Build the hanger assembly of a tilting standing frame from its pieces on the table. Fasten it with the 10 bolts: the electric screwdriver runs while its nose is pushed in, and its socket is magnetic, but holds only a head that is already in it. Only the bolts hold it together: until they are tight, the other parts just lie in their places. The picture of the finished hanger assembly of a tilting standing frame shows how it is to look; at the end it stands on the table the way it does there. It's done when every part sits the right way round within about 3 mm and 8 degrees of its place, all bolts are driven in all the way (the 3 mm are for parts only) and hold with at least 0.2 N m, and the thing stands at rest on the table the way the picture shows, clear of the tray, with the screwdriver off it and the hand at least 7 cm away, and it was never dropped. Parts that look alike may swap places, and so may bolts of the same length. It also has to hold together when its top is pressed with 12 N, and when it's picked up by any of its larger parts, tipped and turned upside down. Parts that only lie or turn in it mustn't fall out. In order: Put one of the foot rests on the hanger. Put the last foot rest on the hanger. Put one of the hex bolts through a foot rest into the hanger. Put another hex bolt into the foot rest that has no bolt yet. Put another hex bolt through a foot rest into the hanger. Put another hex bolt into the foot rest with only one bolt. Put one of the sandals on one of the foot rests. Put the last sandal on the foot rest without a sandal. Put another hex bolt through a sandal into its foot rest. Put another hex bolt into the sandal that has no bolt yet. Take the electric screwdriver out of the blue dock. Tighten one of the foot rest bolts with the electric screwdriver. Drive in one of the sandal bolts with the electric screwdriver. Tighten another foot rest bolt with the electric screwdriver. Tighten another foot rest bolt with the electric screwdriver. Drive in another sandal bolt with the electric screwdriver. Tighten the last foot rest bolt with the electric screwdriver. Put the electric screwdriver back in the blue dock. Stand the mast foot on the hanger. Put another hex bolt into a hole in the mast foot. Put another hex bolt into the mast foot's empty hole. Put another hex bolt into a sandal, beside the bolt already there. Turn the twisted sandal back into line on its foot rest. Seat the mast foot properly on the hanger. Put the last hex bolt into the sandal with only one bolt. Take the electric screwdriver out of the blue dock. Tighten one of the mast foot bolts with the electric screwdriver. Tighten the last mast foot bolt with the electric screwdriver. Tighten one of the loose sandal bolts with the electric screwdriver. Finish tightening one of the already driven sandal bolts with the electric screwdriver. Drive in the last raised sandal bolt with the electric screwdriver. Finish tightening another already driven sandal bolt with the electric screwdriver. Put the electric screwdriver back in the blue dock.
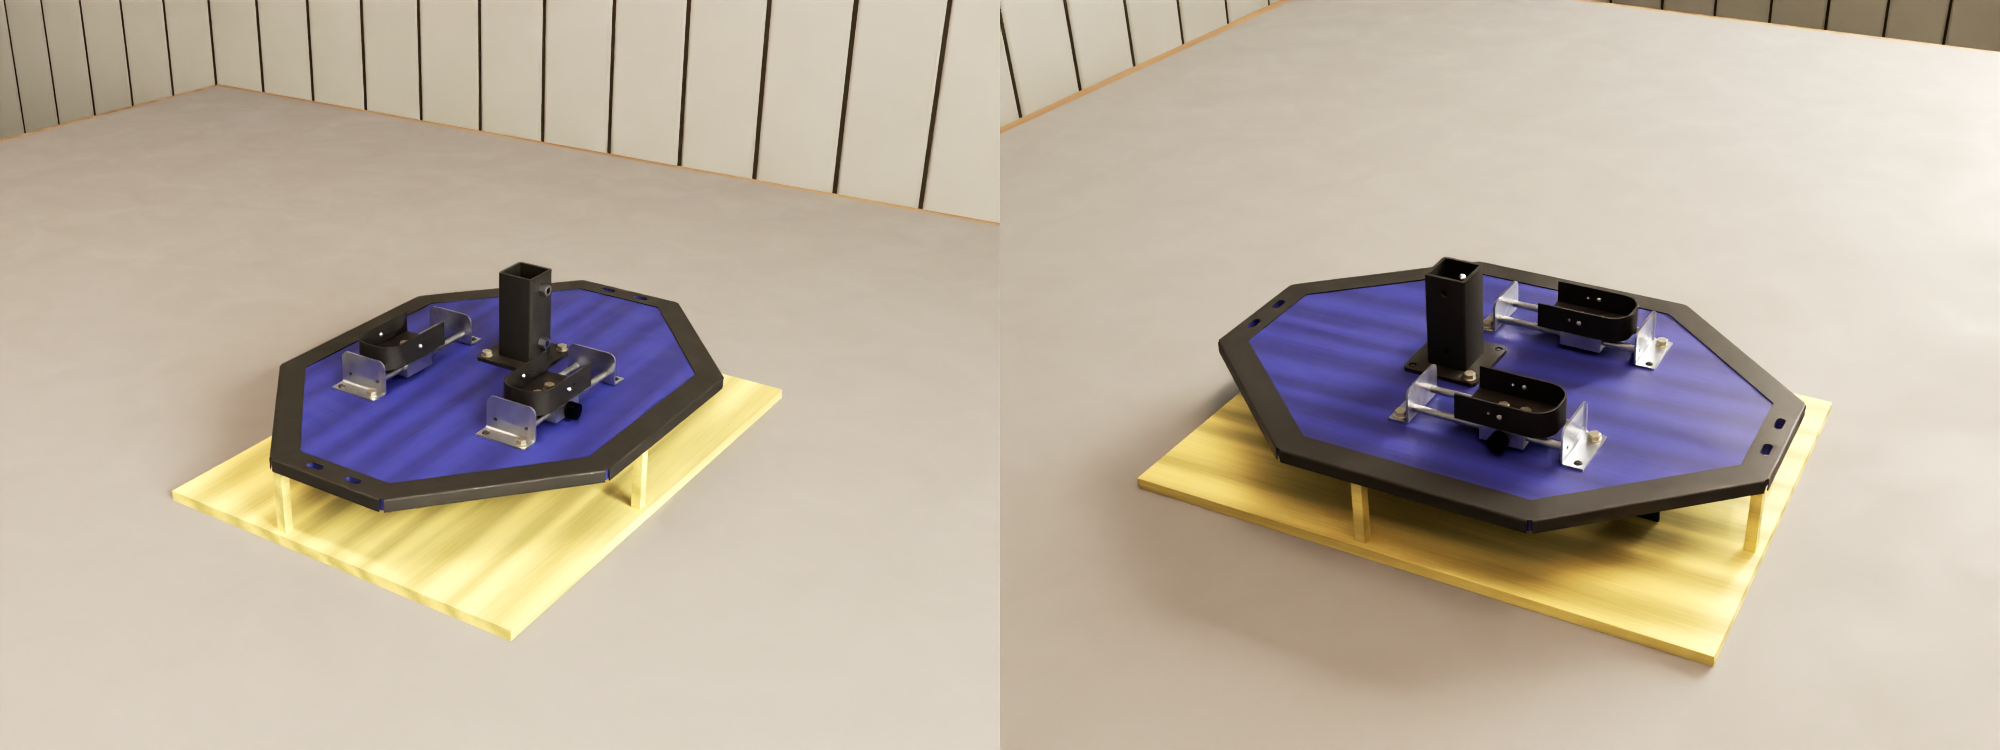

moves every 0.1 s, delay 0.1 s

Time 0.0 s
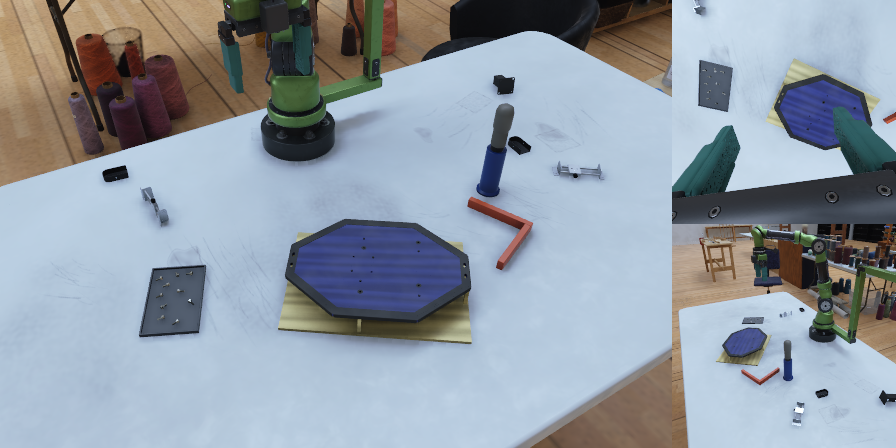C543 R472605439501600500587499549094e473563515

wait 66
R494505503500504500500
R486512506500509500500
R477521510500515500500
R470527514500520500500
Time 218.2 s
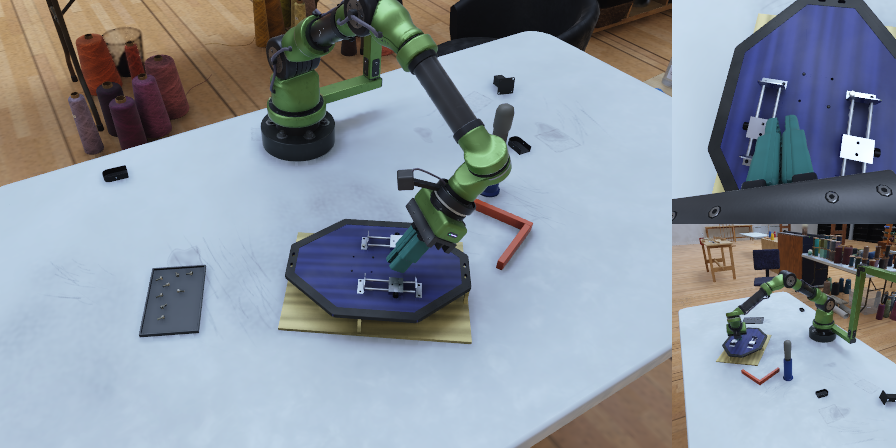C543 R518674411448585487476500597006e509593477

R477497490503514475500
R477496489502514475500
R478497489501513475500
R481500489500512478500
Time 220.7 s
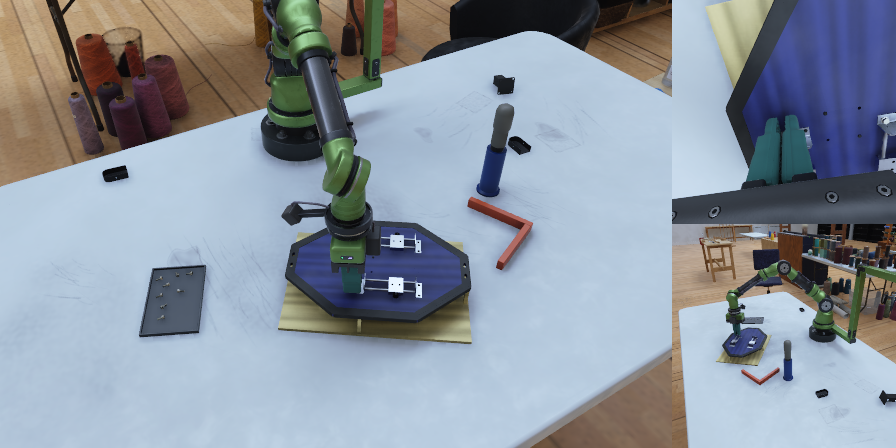C543 R503679404505600500509499600006e480588471

R500502500
hold
R500501500
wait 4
R500502499
R500503499
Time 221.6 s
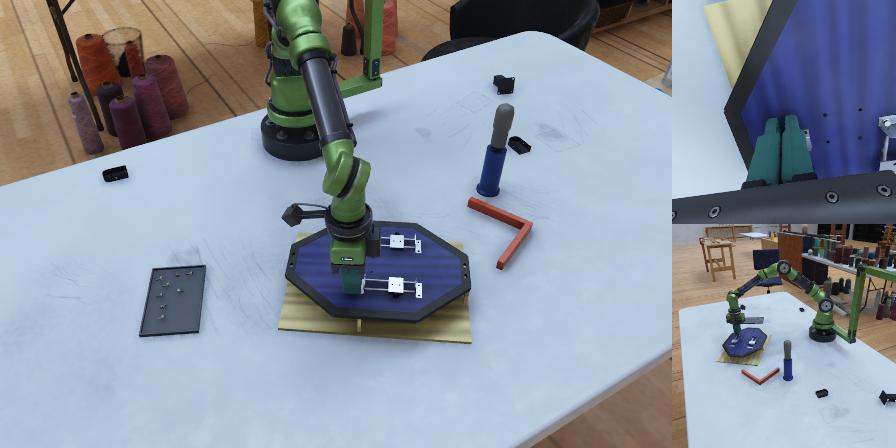C543 R503680404505600500509499600006e480588471

hold
R500502498
hold
R500502498
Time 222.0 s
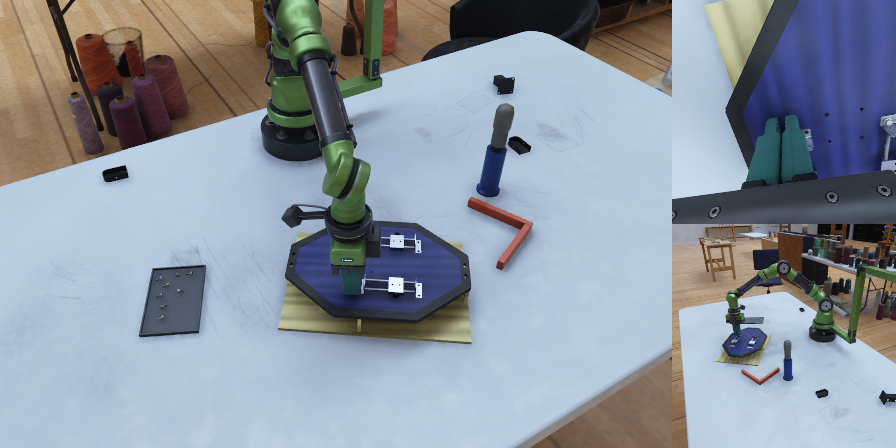C543 R503680403505600500509499600006e480588470

R500501498
hold
R499500499499500500500
hold
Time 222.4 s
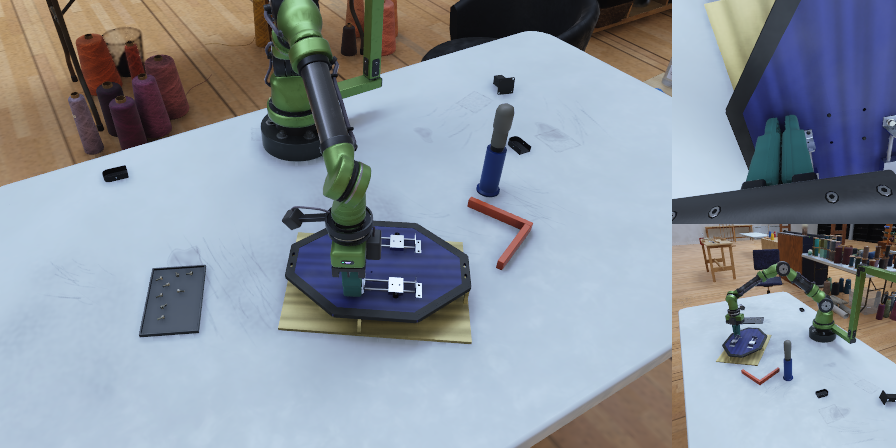C543 R503680403505600501509499600006e480589470

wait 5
R499500500
R499501500
hold
hold
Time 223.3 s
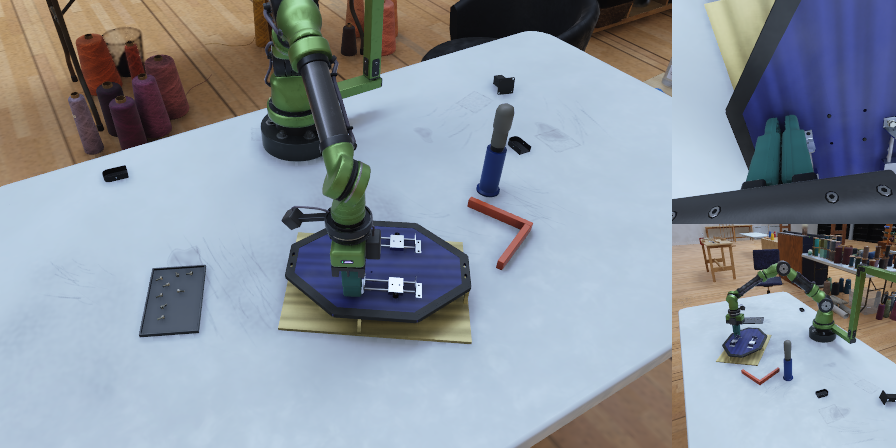C543 R503681403505600500509500600006e480589470

R499501500500500500514
R499501500500500500504
hold
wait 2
R501500500
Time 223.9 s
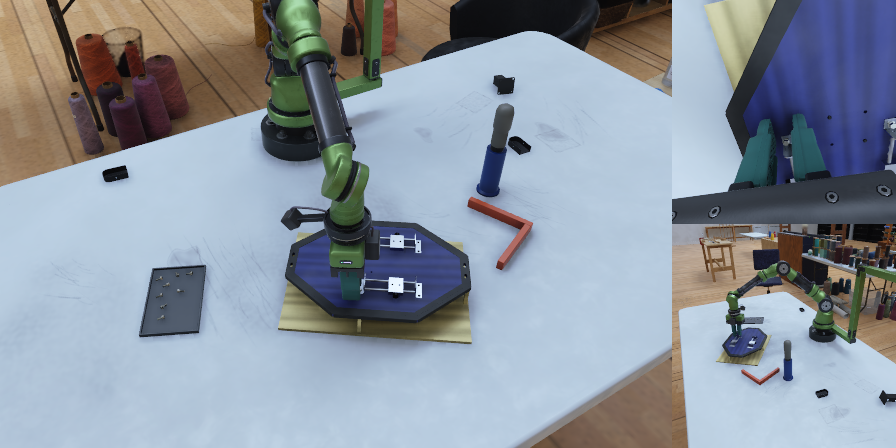C543 R502681403505600500509500600013e479589470

hold
hold
hold
hold
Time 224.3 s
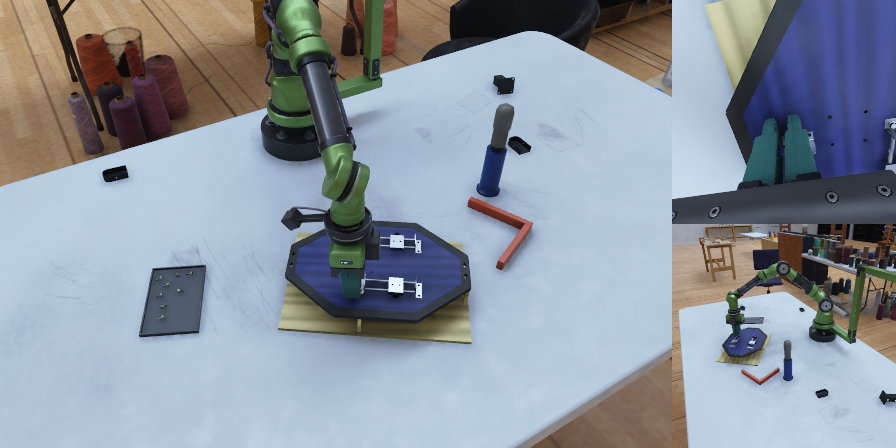C543 R502681403505600500509500600010e480589470

hold
hold
hold
hold
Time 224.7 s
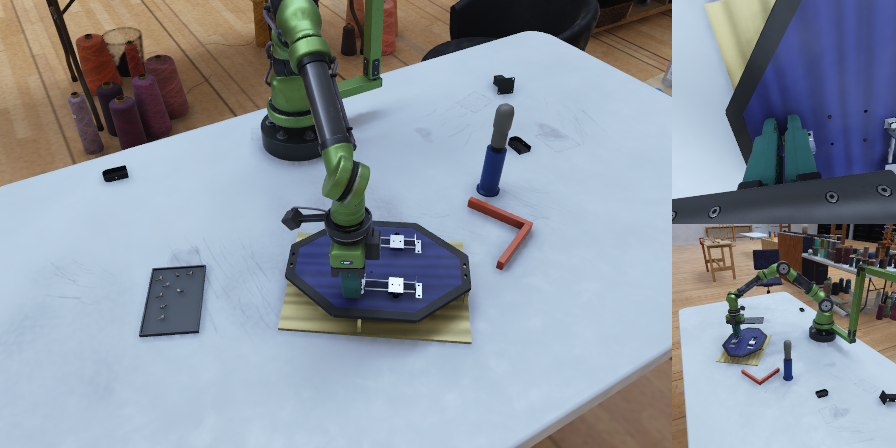C543 R503681403505600500509500600010e480589470

hold
hold
hold
hold
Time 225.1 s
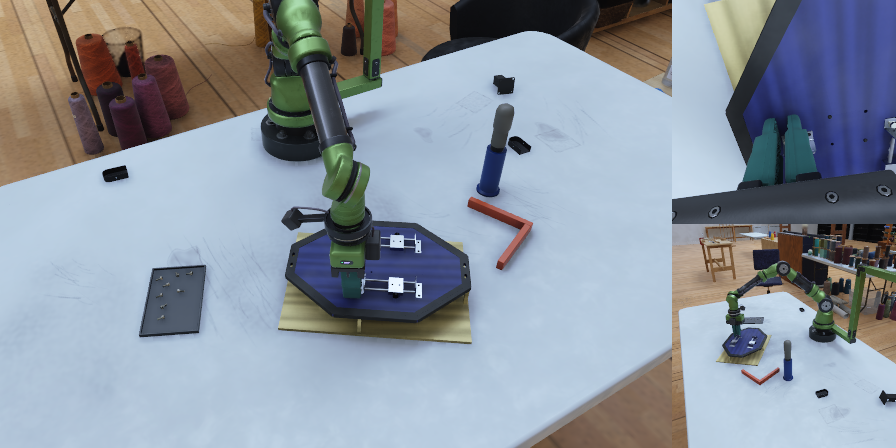C543 R502681403505600500509500600010e480589470

hold
hold
hold
hold
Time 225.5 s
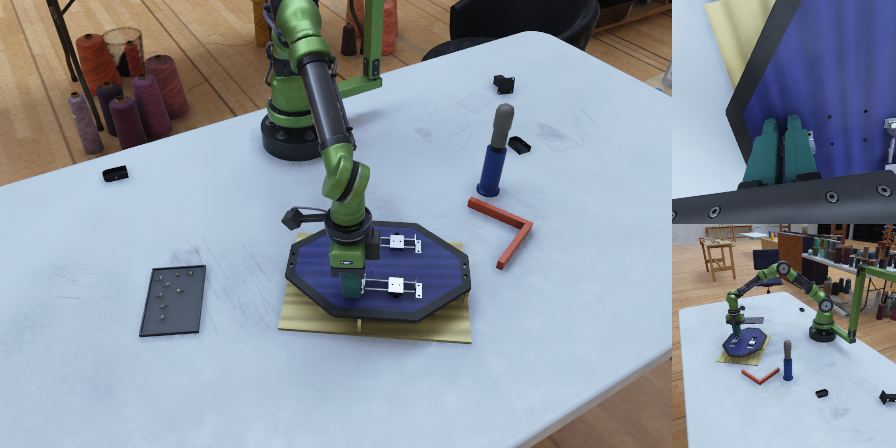C543 R502681403505600500509500600010e480589470

hold
hold
hold
hold
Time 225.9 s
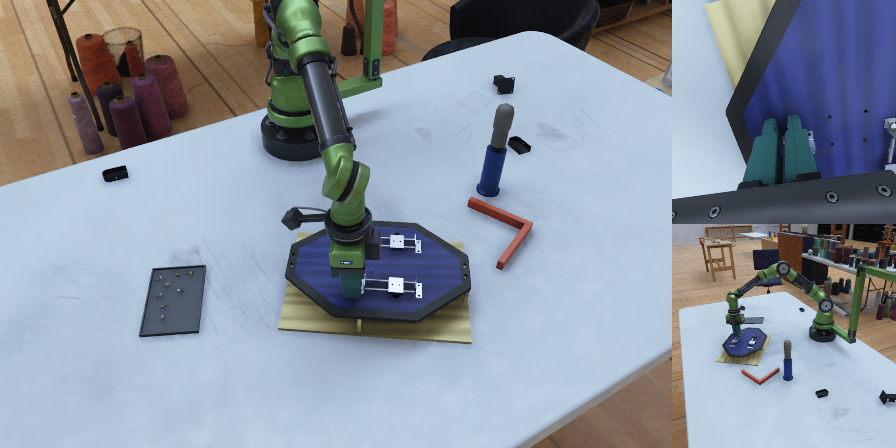C543 R502681403505600500509500600010e480589470

hold
hold
hold
hold
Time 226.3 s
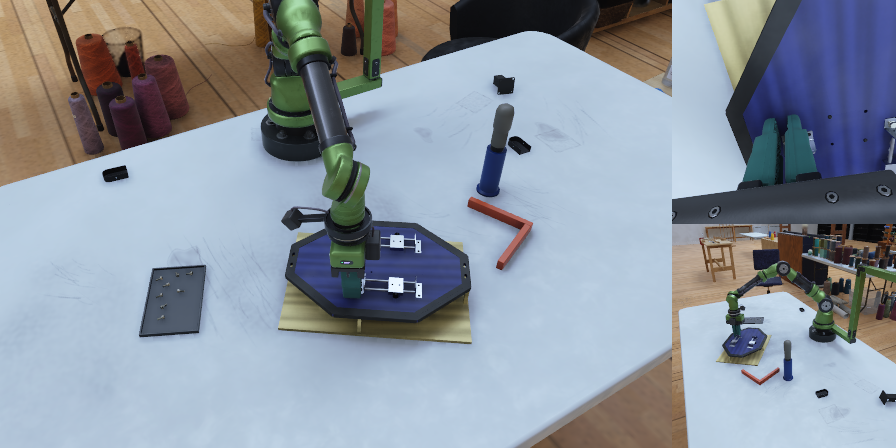C543 R502681403505600500509500600010e480589470

hold
hold
hold
hold
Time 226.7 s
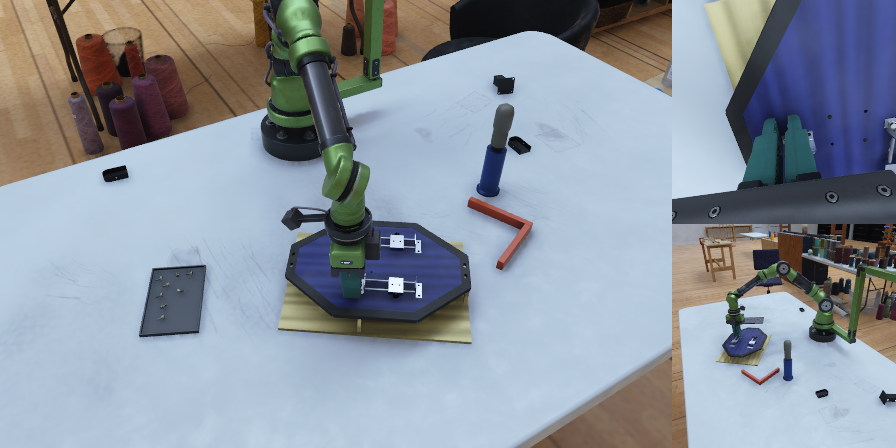C543 R502681403505600500509500600010e480589470

hold
hold
hold
hold
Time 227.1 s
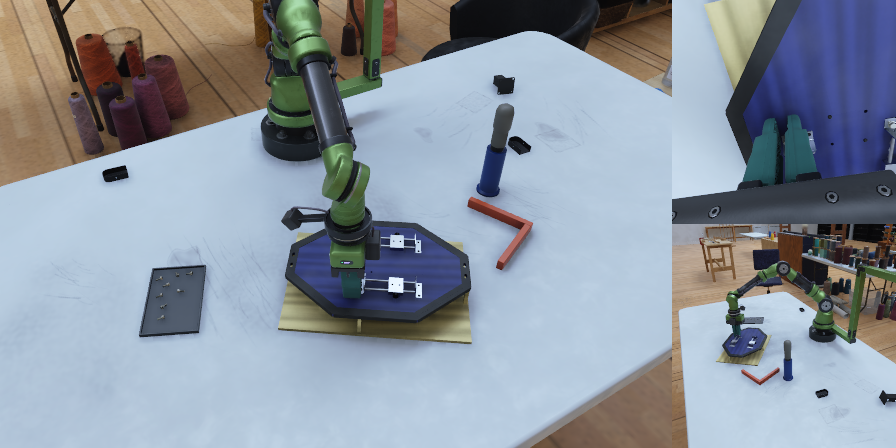C543 R502681403505600500509500600010e480589470

hold
hold
hold
hold
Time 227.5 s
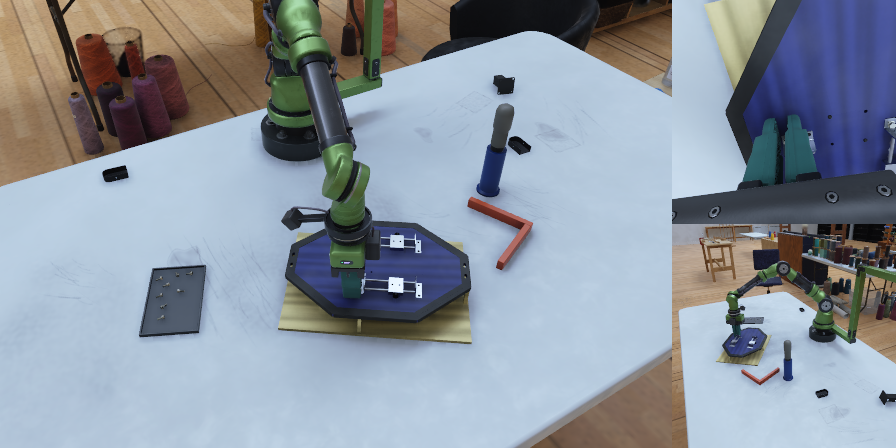C543 R502681403505600500509500600010e480589470

hold
hold
hold
hold
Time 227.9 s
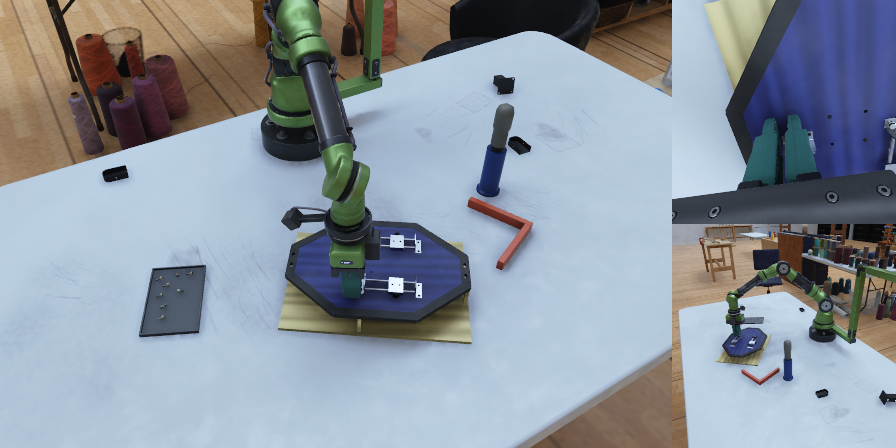C543 R502681403505600500509500600010e480589470

hold
hold
R500496500
R500491500
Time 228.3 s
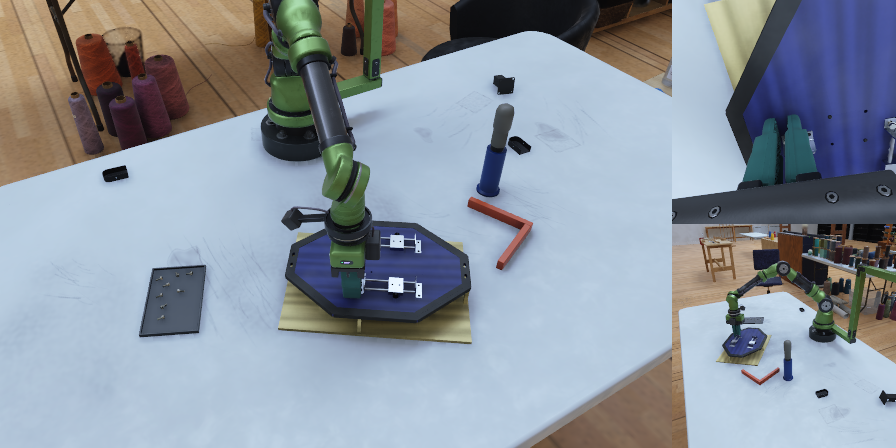C543 R502681403505600500509500600010e480589470

R500482500
R499476500
R493476500500507499500
R485483501500516499500
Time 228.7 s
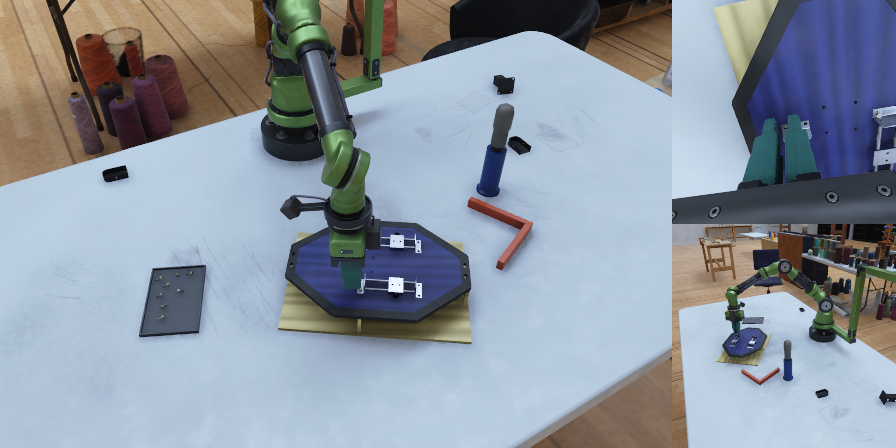C543 R502674403505600500509500600010e479586472

R478491502500524498500
R473498503499528498503
R471501503499530498500
R471502502499530497500
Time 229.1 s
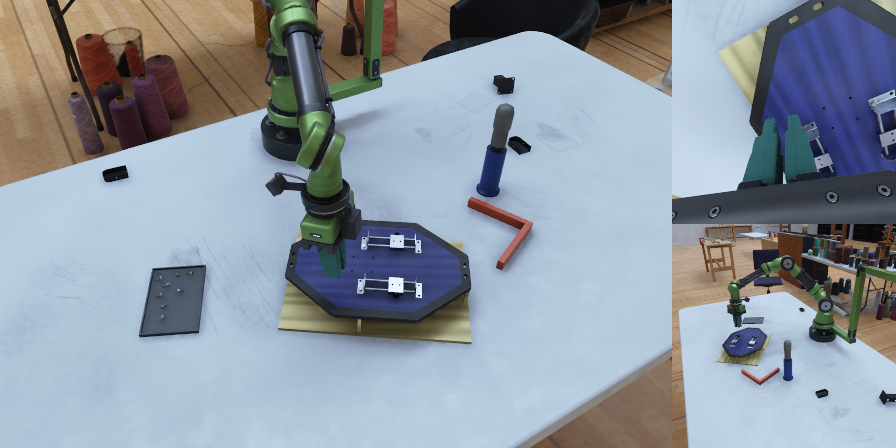C543 R494669404507600497540500592010e476582476

R471502502498529498500
R471502502498529498500
R472503502498530498500
R470504502498530499500
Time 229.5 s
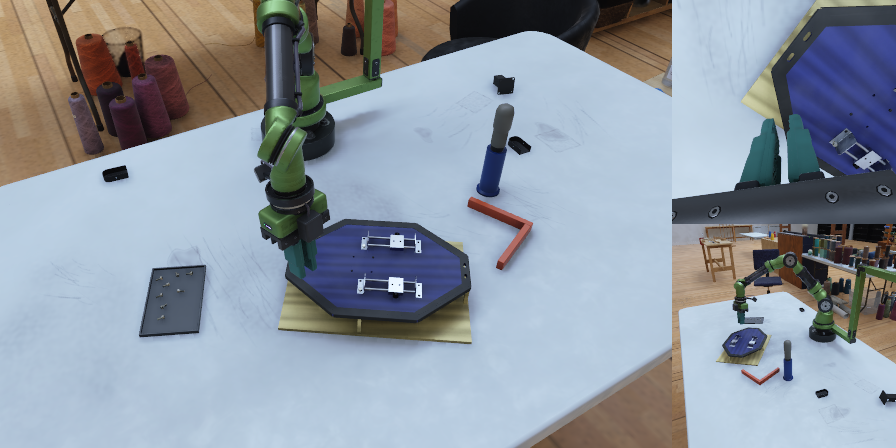C543 R481670405509599491575499566013e473579480

R470504503498529499500
R470504502497529499500
R470505502497530500500
R470506502498530500500
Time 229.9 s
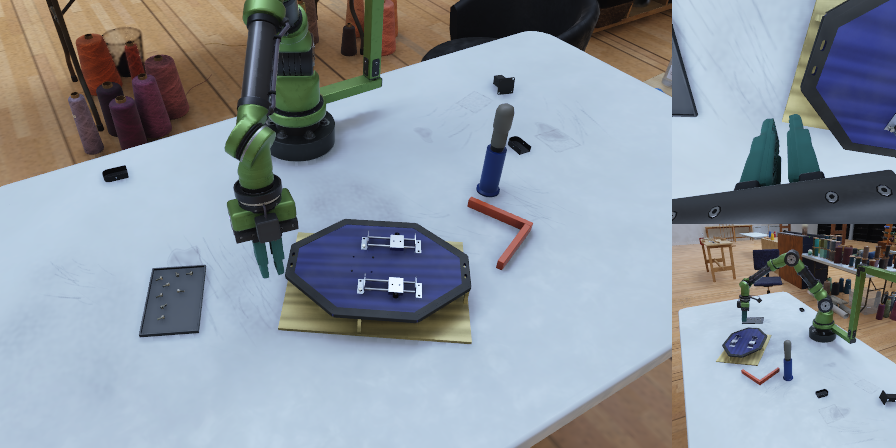C543 R468672406505599484596499527013e472577482

R470506502498529500500
R469508502497529500500
R469509502497530501500
R469510502498530501500
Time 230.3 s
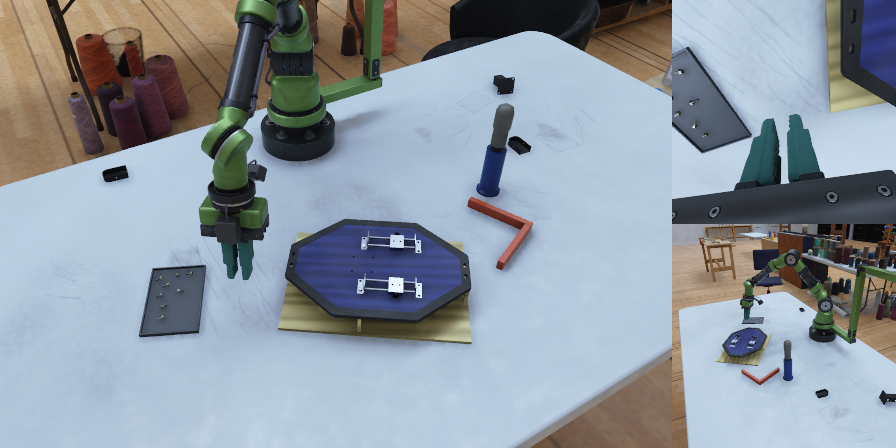C543 R455675406497598480599499483013e472577482

R469510502498530501500
R469510503497530502500
R469509504497529502500
R469510506498529502500
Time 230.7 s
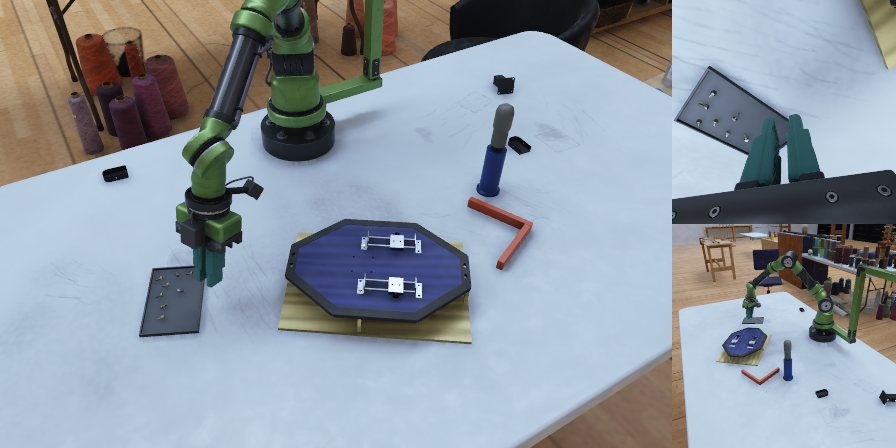C543 R442679407487597480581500442013e474580479

R470510505498529502500
R471510504499529502500
R476508503499524502500
R482507503499517502500
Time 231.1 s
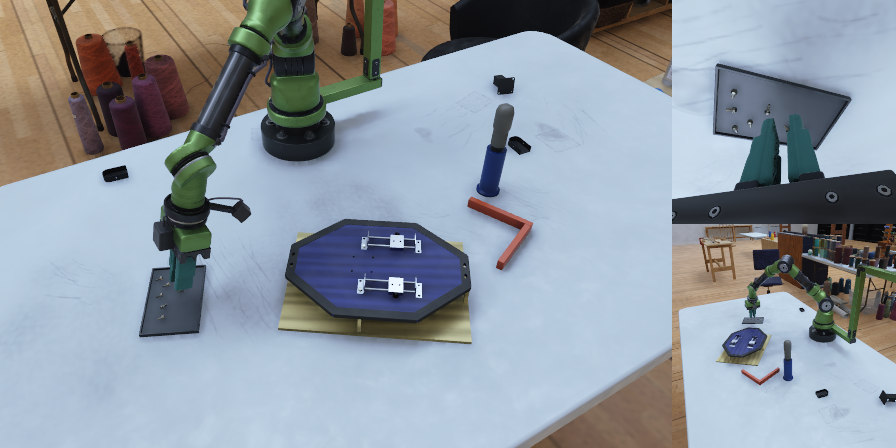C543 R429683409477596486549499413013e476585473

R490504502499510501500
R496502501500504501500
hold
hold
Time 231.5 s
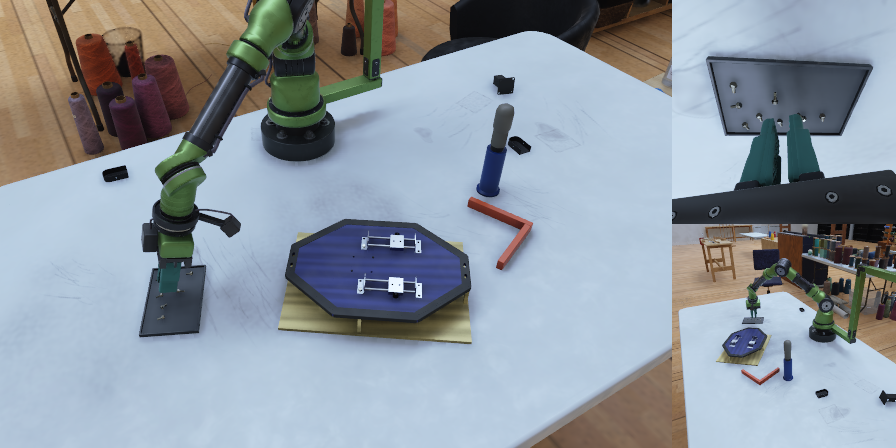C543 R424685410473596490533499406013e477588470

hold
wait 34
R500500500500499499500
R501502501501497498500
R502505502501495496500
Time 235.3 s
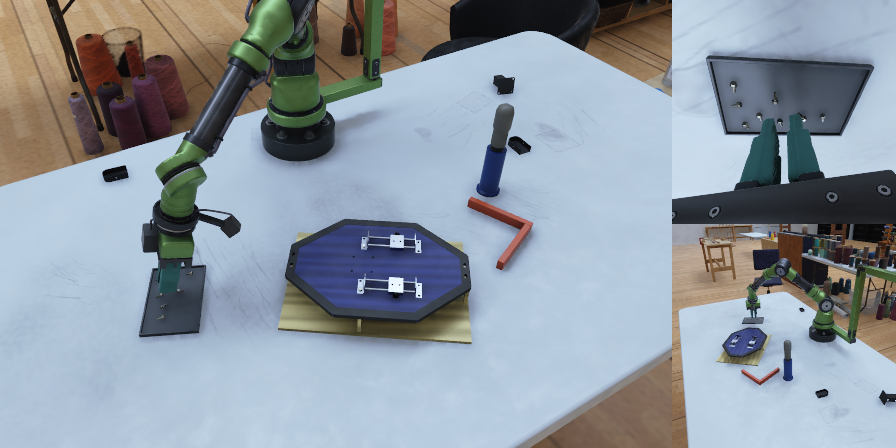C543 R424685410473596490534500406013e477588470

R503507502502493494500
R504507502503492494500
R503508502502493496500
R502509501501496498500
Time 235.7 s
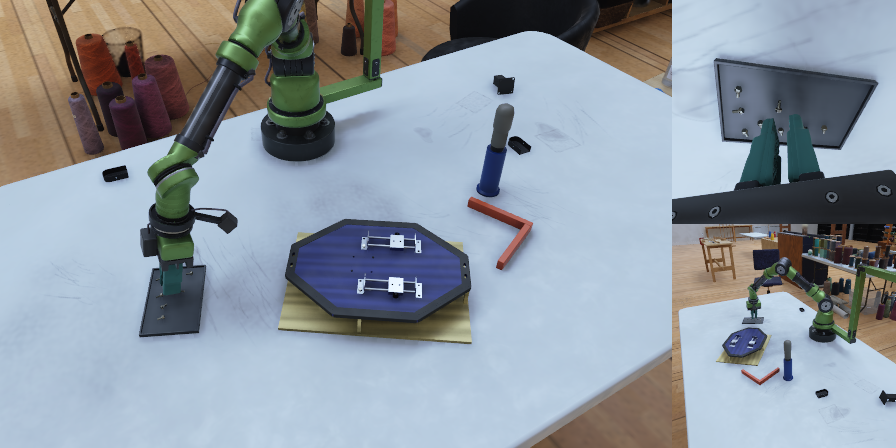C543 R425688411481598491543500410013e472588470

R501509501
R501507500
R500504500
hold
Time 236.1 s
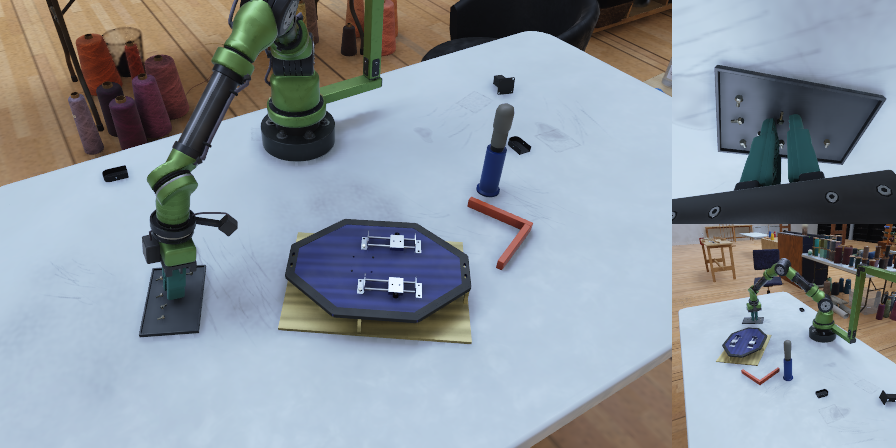C543 R426691411483598491546500411013e471589469

hold
R500500500500500500495
hold
R500500500500499500495
hold
R499500500500500500497
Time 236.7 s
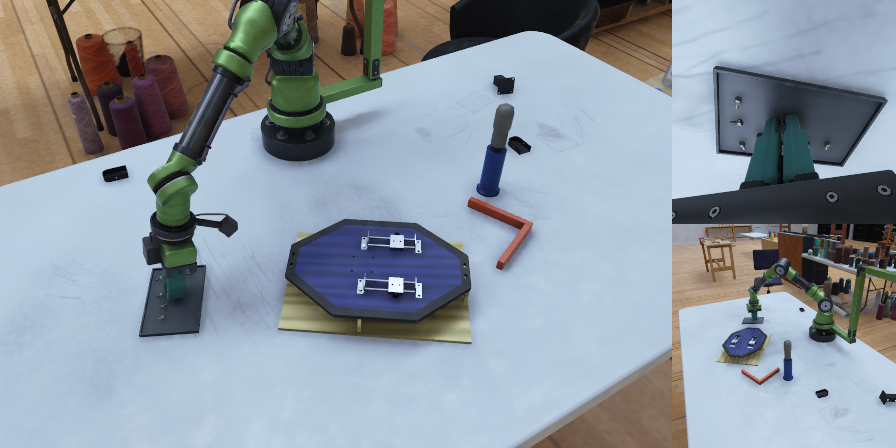C543 R426692411483598491547500412007e471590469

hold
hold
R500500500500500500497
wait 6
R501495500
R502486500
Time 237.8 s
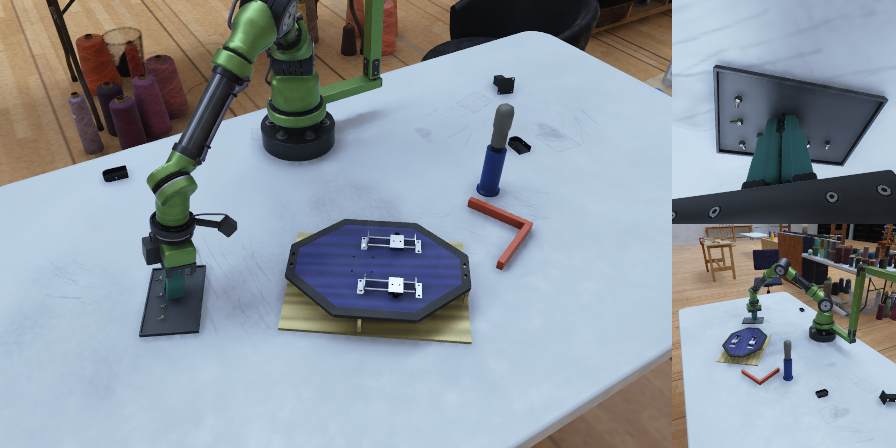C543 R426691411483598491547500411006e470590469

R512482500501502499500
R527482501501503498500
R539485502501505498500
R546488503501506498500
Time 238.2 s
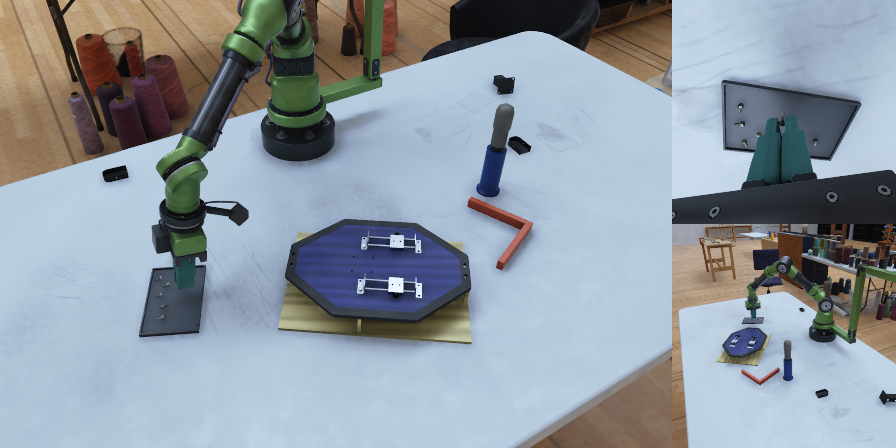C543 R433684412485598492544499410006e474586472

R550491503502506497500
R550491504502506497500
R550490503501506497500
R551489502501506497500
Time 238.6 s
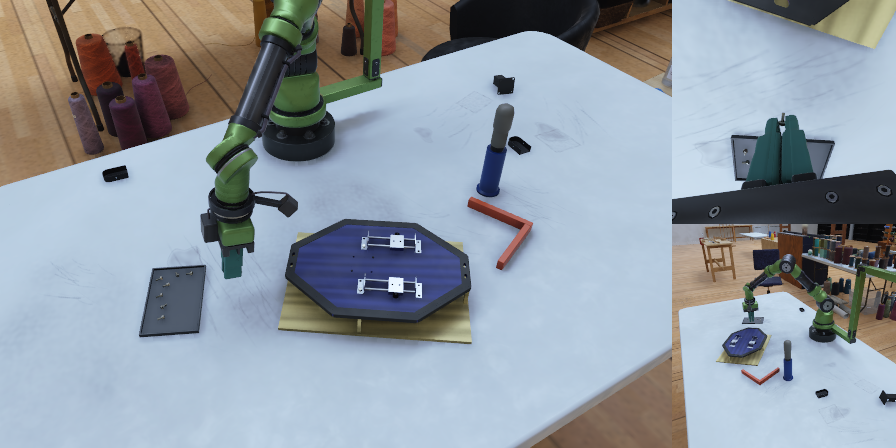C543 R454680413488599495535500406006e484582477

R549489503501505497500
R544490503501505497500
R534496503501504498500
R523503501
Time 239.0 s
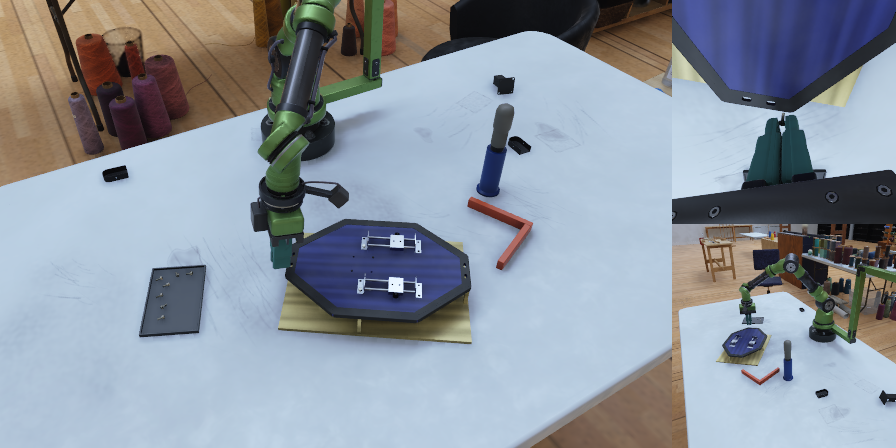C543 R474675414491600497528500404006e493580482

R513505500500501499500
R505503500
hold
hold
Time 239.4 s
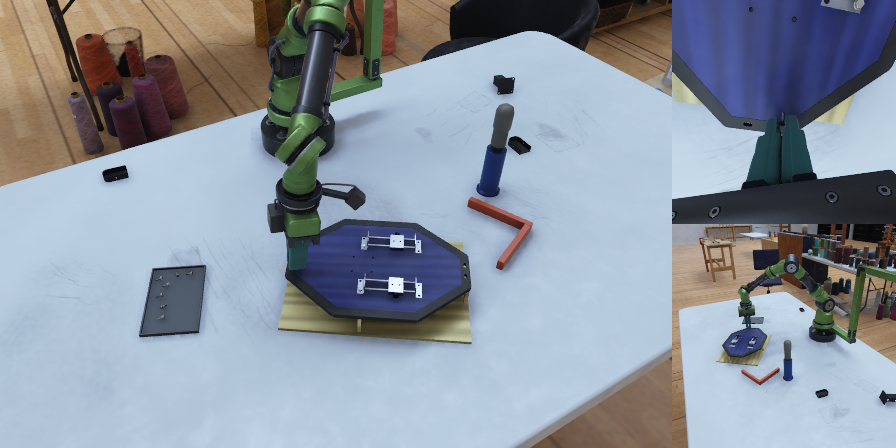C543 R479677415492600498526500404006e495581483

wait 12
R501503501
R502507502
R502509502
R501507501
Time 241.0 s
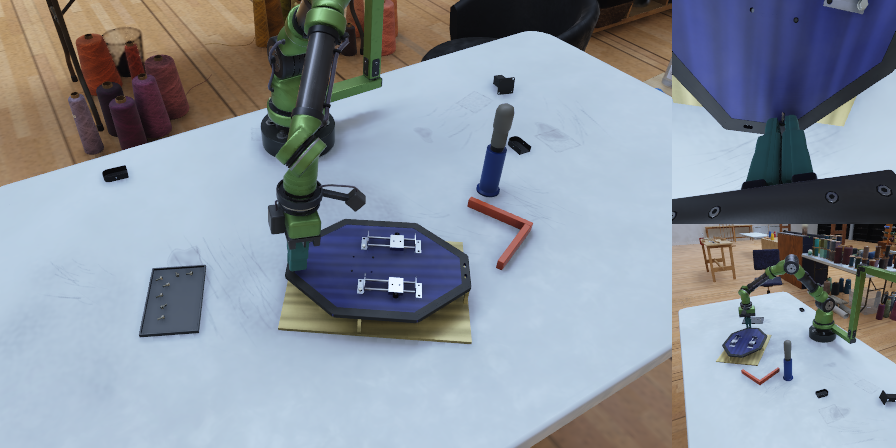C543 R479678415492600497526500404006e495581482

R501504500
R500502499500500500514
hold
hold
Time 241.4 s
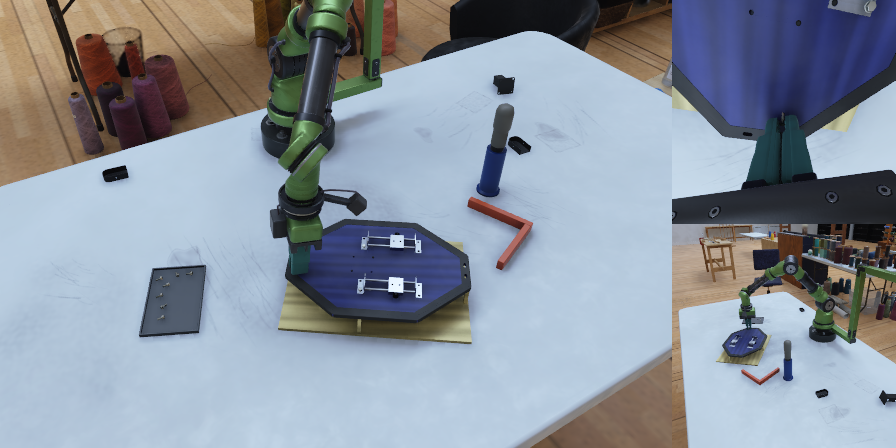C543 R480680415492600498526500404006e496582482

hold
hold
hold
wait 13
R501499500501501498500
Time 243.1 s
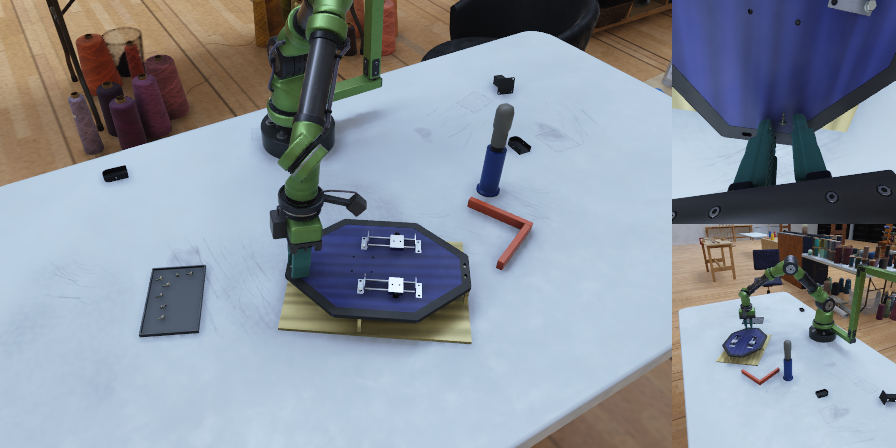C543 R480680415492600498526500404020e496582481

R501497500502502492500
R502496501504503485500
R503495501505505478500
R504495500505506474500
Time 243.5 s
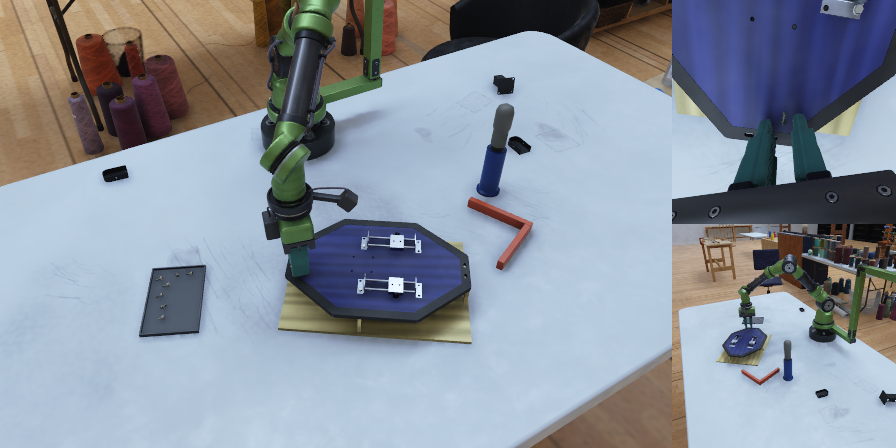C543 R480679415507600502523500403020e491581480

R503495500506506471500
R503495500506506469500
R503495500505507467500
R503495500503507466500
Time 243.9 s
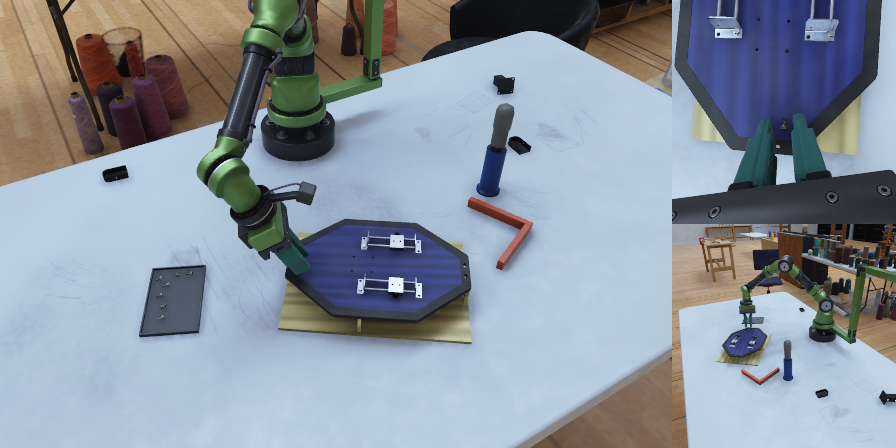C543 R482677415549587507514500401020e476584474

R501496499502507467500
R501498499502507468500
R501500500502506470500
R501500501501505472500
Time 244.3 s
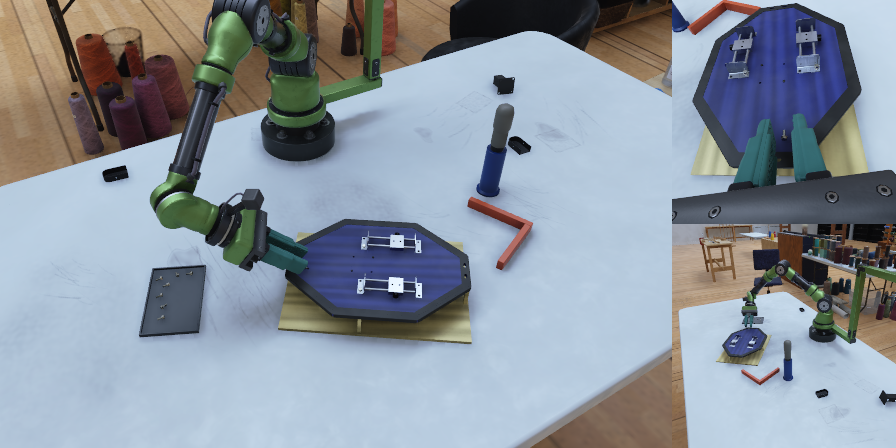C543 R482675415587549502503500400020e456596467

R500501501500505476500
R500502500500504482500
R500501500500502490500
hold
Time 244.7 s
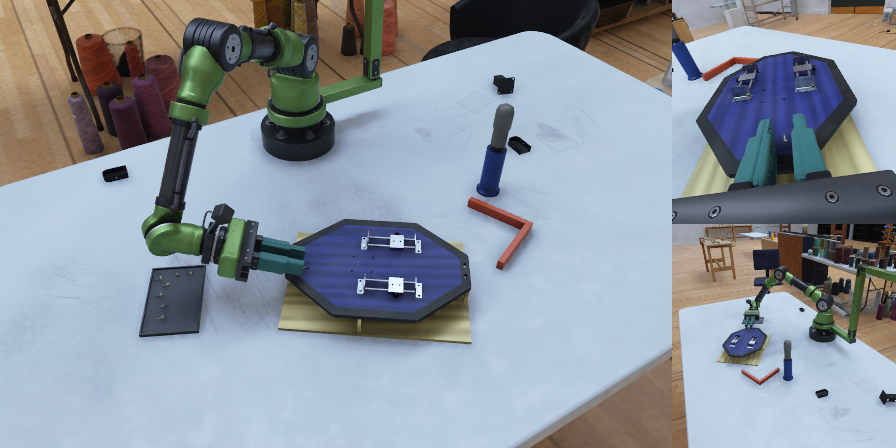C543 R482676415597524497497500400020e448603465

hold
R500500500500500500500
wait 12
R501501500
R502502501
R503503502
R502504502
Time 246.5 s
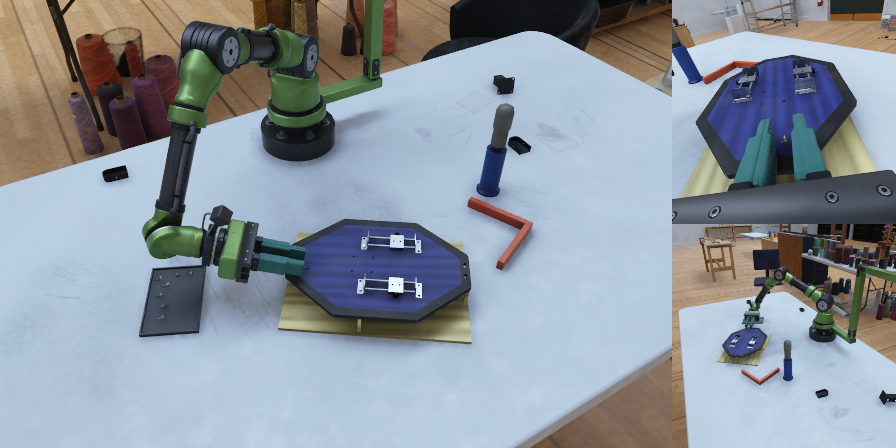C543 R482676415597523497497500400020e447604465

R502504501
hold
hold
R500500500500501500480
